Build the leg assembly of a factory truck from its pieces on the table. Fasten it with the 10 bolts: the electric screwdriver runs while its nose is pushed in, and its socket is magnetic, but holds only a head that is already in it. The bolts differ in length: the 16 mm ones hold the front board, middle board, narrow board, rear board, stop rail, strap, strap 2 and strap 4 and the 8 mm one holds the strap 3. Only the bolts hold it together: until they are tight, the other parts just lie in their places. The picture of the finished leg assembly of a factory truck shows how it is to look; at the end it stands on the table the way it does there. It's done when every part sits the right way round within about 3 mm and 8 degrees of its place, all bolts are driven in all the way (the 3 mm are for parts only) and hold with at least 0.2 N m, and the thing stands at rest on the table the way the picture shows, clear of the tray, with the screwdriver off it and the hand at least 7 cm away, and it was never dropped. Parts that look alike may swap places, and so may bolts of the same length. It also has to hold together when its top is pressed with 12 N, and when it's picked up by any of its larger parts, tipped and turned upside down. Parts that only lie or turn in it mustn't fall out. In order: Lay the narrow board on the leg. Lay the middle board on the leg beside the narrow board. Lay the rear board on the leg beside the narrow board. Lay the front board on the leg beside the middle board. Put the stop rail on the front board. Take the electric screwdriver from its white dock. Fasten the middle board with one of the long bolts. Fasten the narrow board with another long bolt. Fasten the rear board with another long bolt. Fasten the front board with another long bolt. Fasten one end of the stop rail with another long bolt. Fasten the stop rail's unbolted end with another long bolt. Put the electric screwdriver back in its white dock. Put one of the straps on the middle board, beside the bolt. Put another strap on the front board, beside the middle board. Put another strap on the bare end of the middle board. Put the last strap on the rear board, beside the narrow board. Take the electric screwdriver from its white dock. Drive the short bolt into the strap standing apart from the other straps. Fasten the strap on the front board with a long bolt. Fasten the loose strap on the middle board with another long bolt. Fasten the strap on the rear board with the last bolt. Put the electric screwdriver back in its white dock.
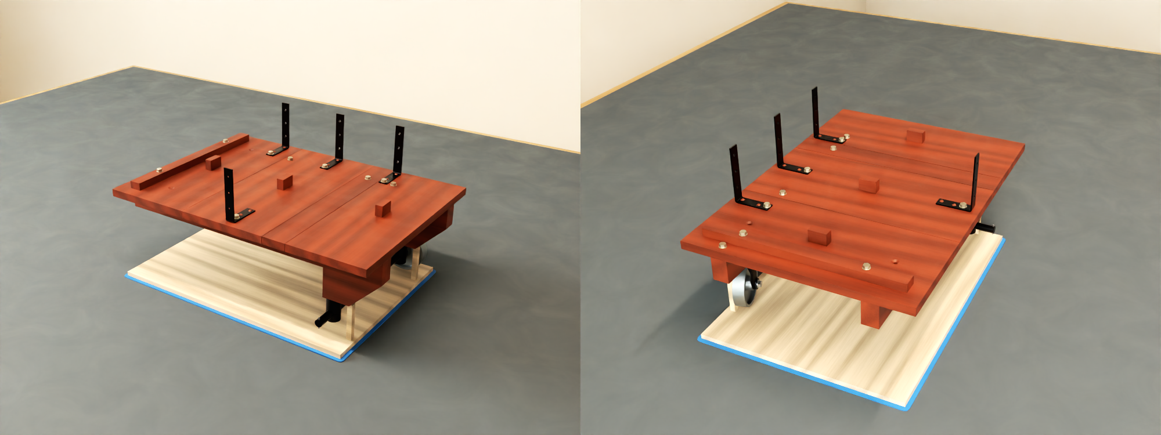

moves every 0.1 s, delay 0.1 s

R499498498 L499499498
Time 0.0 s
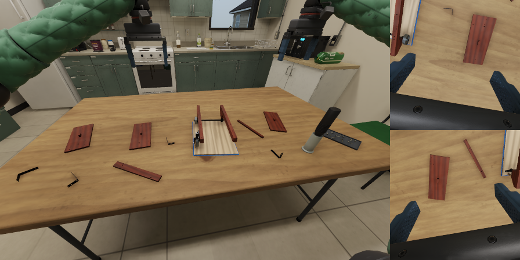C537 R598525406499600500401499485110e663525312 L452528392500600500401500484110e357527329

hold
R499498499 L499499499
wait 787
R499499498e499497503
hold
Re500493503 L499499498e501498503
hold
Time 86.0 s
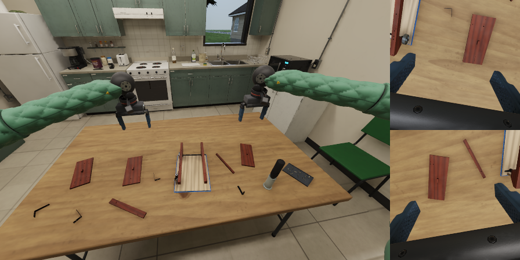C537 R567595400500600500401500486110e664544317 L422597387500600500401500485110e328564303

R482498496e488496514 L483498496 B500484500
R483498496 L483499496e496503494 B500484500
R485497496e489498513 L484499496 B500485500
R486497496 L486496496e496498495 B500486500
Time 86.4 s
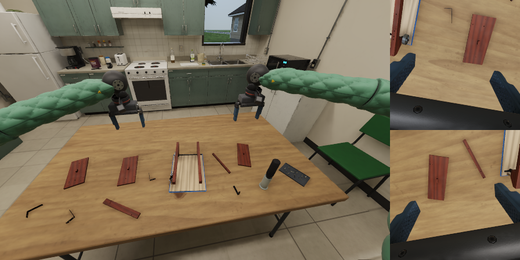C537 R561594399500600500401500486110e661541321 L415597386500600500401500484110e325563299

R487501496 L487501495 B500487500
R487497497 L487496498 B500488500
R488499497 L488499497 B500489499
R488498497 L489500497 B500489500
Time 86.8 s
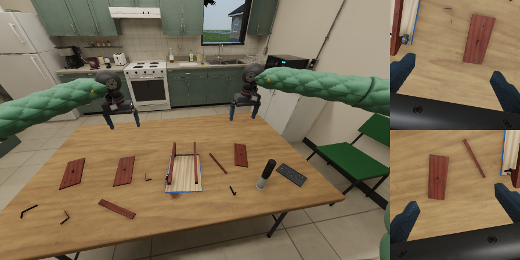C537 R555593398500600500401499486110e658540324 L410595385500600500401500485110e322562295

R490498497 L491499497 B500491500
R492498497 L492499498 B500492500
R493498497 L492498497 B500494500
R494498498 L494499498 B500495500
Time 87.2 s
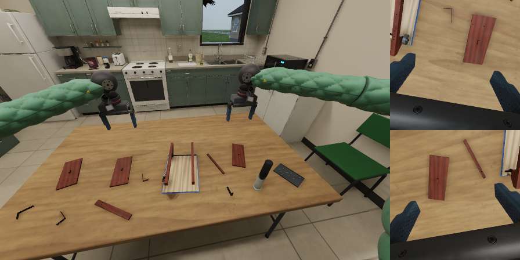C537 R552593398500600500401500485110e656540326 L406595384500600500401500485110e321562293

R495498498 L495499498 B500496500
L497499498
B500499500
hold
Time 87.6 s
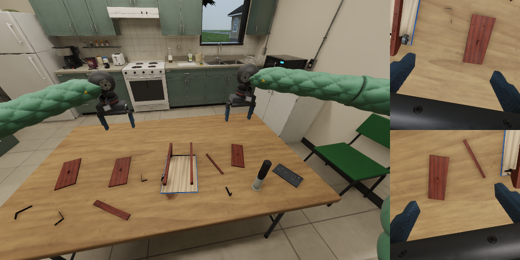C537 R550593398499600500401499486110e656540326 L405595384500600500401500484110e320562292

hold
hold
hold
R499499499
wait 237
L499500498
L498504494500497500500
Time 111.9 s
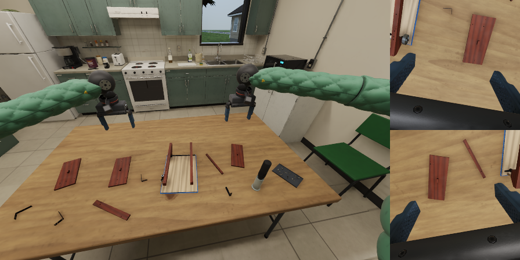C537 R550593398500600500401499486110e656540326 L405595384500600500401500484110e320562292

L495510488500494500496
L491518479500491500500
L488527470500487500490
L486533465500484500500
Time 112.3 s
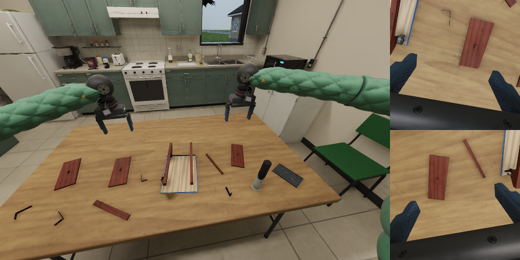C537 R550593398499600500401499486110e656540326 L402601378500600500403500475097e316565285

L484536463500482500493
L483538462500481500500
L485537463501482499493
L485538463500481500500
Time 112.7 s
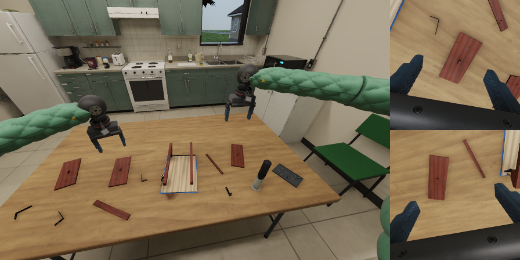C537 R550593398500600500401499486110e656540327 L396617363500600500413500451082e309570269

L485537464500482500494
L486538464500482500500e491505468
L486539464500482500492
L486539465500482500500
